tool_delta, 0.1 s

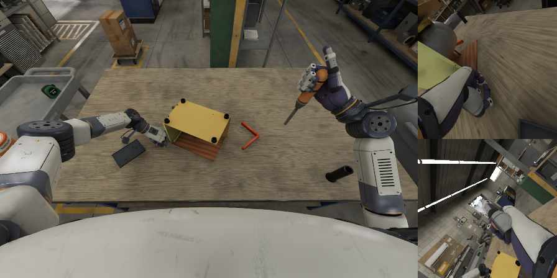R 243 252 363, -98 -16 13, 15 -16 97, 0, tips 67 94 79, 21 39 75, 5 34 70, -11 31 67, -28 42 74. L -255 724 407, 4 100 -1, -98 4 20, 0, tips 18 -41 105, 19 -54 107, 6 -45 63, -10 -43 56, -22 -42 51. Base. Head 0 58. Camera 718, 0 85 53, 100 0 0

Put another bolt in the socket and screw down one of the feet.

R500500500500499500500t497502500i500501496m500503494r500502495l500500498 L501501495500500500501t501499500i500502499m500500503r500501502l501501502 B500500500
